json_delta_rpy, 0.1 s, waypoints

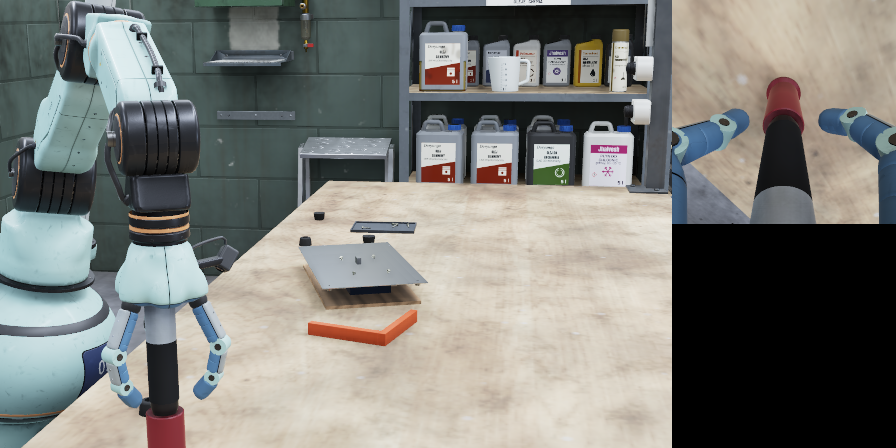R 340 -526 882, -1 -2 -100, 50 -86 1, 62, tips 0 -39 147, 34 19 147, -34 20 147. Base. Camera 685 -1395 1244, -18 96 -21, 98 18 -1

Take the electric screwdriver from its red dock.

{"arm": {"position": {"x": 0.0, "y": -0.1, "z": -0.5}, "rotation": {"roll": 0.0, "pitch": 0.0, "yaw": -0.1}, "grip": 0.36, "thumb": {"thumb_x": 0.0, "thumb_y": 5.9, "thumb_z": 0.0}, "index": {"index_x": -4.0, "index_y": -2.0, "index_z": 0.0}, "middle": {"middle_x": 4.0, "middle_y": -3.0, "middle_z": 0.0}}, "base": {"forward": 0.0, "left": -0.5, "turn_left": 0.0}}
